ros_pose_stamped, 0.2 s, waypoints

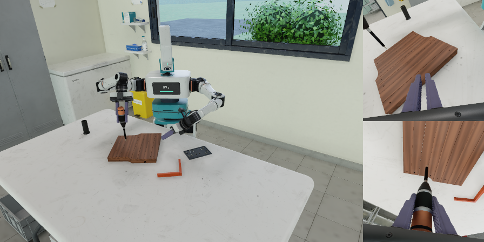R 614 -176 231, 52 7 -85, -14 99 0, 36. L 550 55 93, -21 -75 -62, -88 42 -22, 10. Base. Camera 1914 384 875, -89 -14 -44, -14 99 -4
right_pose: {position: {x: 0.6136, y: -0.1762, z: 0.2310}, orientation: {x: -0.065, y: 0.959, z: 0.020, w: 0.274}}
right_gripper: {position: 0.0363}
left_pose: {position: {x: 0.5501, y: 0.0547, z: 0.0927}, orientation: {x: 0.440, y: -0.786, z: 0.310, w: 0.304}}
left_gripper: {position: 0.0102}
base: {forward: 0.0000, left: 0.0000, turn_left: 0.000}

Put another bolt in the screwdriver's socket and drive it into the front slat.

right_pose: {position: {x: 0.6853, y: -0.2321, z: 0.2149}, orientation: {x: -0.033, y: 0.960, z: 0.007, w: 0.279}}
right_gripper: {position: 0.0000}
left_pose: {position: {x: 0.5611, y: 0.1380, z: 0.0809}, orientation: {x: 0.384, y: -0.891, z: 0.186, w: 0.154}}
